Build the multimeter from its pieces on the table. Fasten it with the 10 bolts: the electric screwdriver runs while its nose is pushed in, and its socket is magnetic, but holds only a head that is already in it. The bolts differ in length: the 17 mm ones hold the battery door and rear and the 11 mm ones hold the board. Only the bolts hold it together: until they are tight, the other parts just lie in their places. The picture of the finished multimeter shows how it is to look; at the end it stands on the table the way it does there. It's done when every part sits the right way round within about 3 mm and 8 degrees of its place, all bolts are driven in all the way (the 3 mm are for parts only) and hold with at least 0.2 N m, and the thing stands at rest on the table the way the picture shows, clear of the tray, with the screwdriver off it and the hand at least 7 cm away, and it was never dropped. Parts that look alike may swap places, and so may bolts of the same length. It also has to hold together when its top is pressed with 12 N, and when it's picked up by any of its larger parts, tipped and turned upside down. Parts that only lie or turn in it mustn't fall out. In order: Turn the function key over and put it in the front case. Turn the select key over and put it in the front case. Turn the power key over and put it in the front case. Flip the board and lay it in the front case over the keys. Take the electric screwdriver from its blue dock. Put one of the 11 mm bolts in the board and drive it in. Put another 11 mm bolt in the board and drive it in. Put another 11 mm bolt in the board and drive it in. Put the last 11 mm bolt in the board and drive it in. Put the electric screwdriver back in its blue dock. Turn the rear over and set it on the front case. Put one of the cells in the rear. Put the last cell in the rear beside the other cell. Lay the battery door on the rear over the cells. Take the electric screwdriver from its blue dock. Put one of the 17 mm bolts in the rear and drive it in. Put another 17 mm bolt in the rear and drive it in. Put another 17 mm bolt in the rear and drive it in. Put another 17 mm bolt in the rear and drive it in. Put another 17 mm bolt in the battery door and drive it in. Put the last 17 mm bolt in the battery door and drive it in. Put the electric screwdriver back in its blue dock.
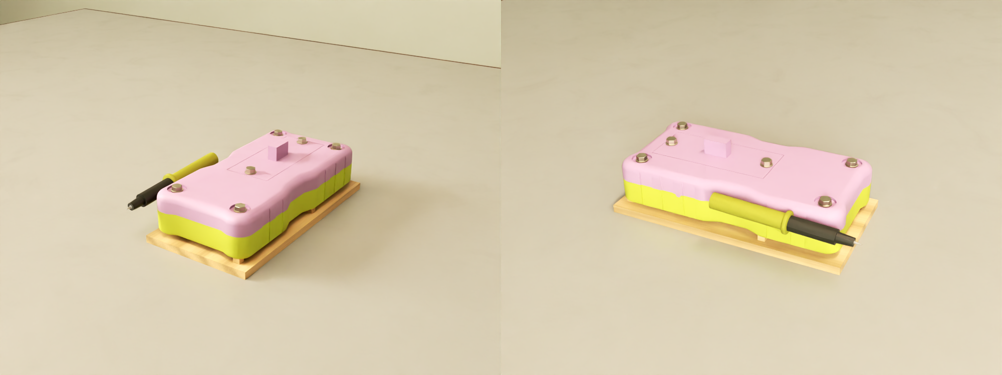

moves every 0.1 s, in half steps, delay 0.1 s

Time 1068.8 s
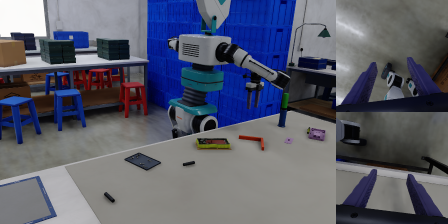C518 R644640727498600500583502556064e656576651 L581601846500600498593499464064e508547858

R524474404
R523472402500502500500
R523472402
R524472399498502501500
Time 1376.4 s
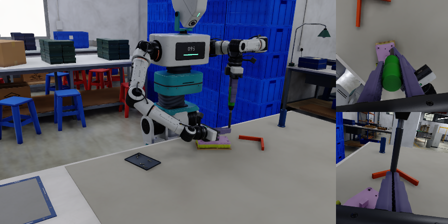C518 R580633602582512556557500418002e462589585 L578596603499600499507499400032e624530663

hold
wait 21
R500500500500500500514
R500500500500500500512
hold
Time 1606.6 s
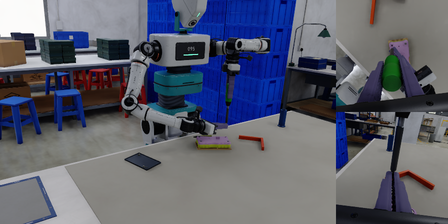C518 R579632617581516556557500418003e454603601 L577595617498600499507499400032e631532672

R503496501505502492500 L500500500500480500500
R502496499 L500500500500464500500
R502496499501500497500 L500502500500450500500
R500496500 L500502500500444500500
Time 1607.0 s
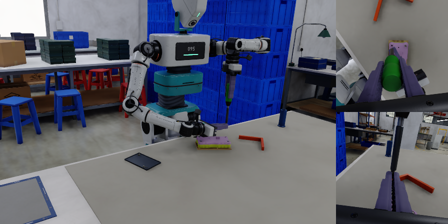C518 R579632617582510556556500417003e455606604 L577595617498600499528499404032e631532672

L500502500502442499500
L500502500502440499500
L501502502500440500500
L501502502500440500500
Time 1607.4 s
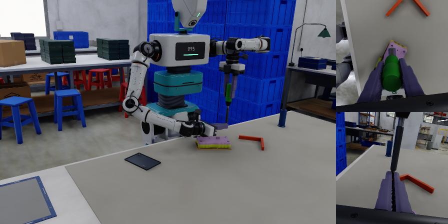C518 R579632617582510556557500418003e455606604 L578595616499600499567500426032e631531672

L501502502500442500500e498488501
L500502500500450500500
L501502502500460500500
L501502502502484499500
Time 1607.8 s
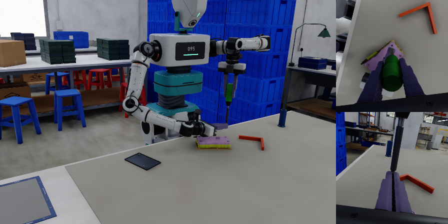C518 R579632617582510556557500418002e455605604 L578595616499600498591500458032e631529672

L500502500502508499500
R500496500 L500502500502516499500
R500494500 L501502502500516500500
hold
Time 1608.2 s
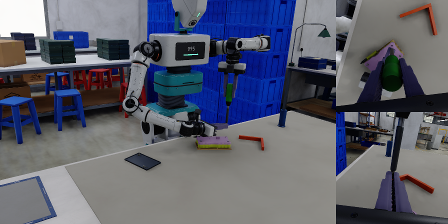C518 R580632617582510556557500418003e455606604 L578595616499600498590500456032e631529672

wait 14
R500496500
hold
hold
hold
hold
hold
hold
L498504501
hold
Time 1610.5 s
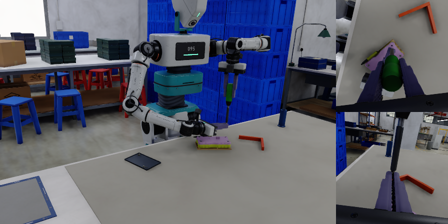C518 R580631617582510556557500418003e455605604 L578594616499600498589500454032e631530673

hold
hold
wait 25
L500504500502504499500
R500498500 L500504500502506499500
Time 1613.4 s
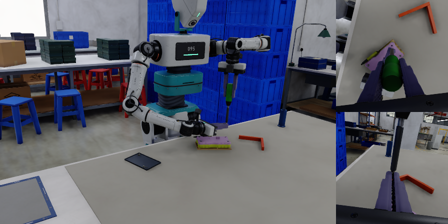C518 R580631617582511556557500418003e455605604 L578594616499600498589500454032e631530673

L501504502500514500500
R500500500 L499502503500530500500
L499502503500544500500
L498504501500554500500
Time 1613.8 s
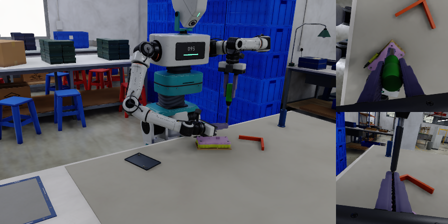C518 R580632617582510556557500418003e455605604 L578594616500600498580499441032e631530672

L498502501500556500500
L500502500502556499500
L498502501502556499500
L498500501500556500500
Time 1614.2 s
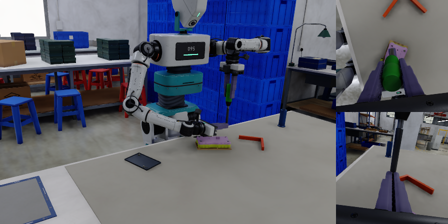C518 R580631617582510556557500418003e455606604 L577595617499600499550499413032e631531672

L500500500500556500500
L500498500501554502500
L500498500501548502500
L498498501500538500500
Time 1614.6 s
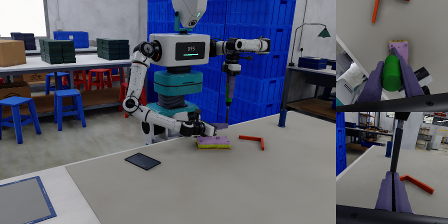C518 R580631617582510556557500418003e455606604 L577595617498600499510499401032e631533672

L499500503500522500500
R498500501 L498500501500500500500e500492500
R498498501 L500498500502486499500
R500496500 L500498500502484499500
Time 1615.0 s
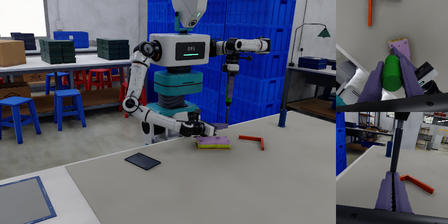C518 R579632617582510556557500418003e455606604 L577595618498600499500499400032e631533672

L500500500500488500500
hold
hold
hold
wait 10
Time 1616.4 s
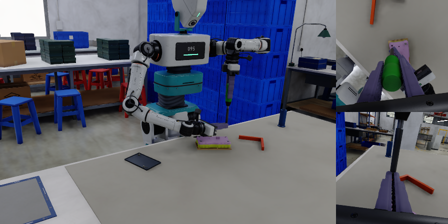C518 R580631617582510556557500418003e455605604 L577595617499600499507499400032e631532672

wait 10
R500498500500500500514
R500498500500500500511
hold
hold
hold
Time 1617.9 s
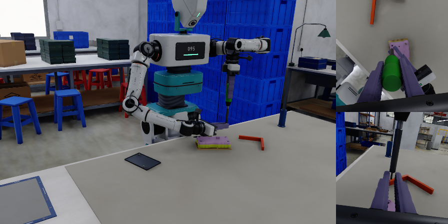C518 R580631617582510556557500418014e455605604 L577595618499600499507499400032e631532672

hold
L500498500
hold
hold
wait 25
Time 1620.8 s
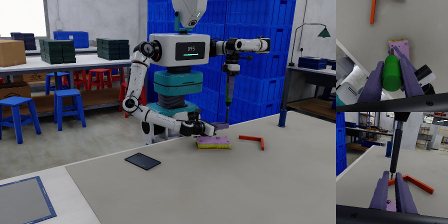C518 R580631617582510556557500418014e455605604 L577595618499600499507499400032e631532672

hold
hold
hold
hold
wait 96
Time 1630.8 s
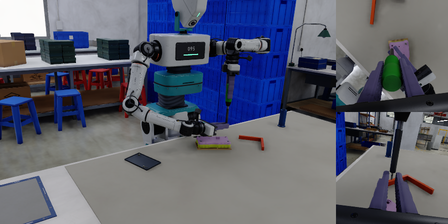C518 R580631617582510556557500418014e455605604 L577595618499600499507499400032e631532672

hold
R497500499
R489500493
R478502487500500500503
R463504475498504505500 L500502500
R449510466492510514500 L500508500
